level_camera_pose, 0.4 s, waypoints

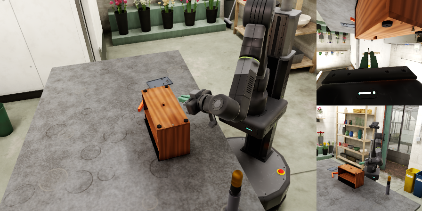R 51 613 881, -58 31 75, -76 12 -64, 6. Base. Camera 867, -5 59 81, 100 8 0
R513653470442531575424512436006 B500500500

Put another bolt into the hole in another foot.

R514658458434519572427503432000
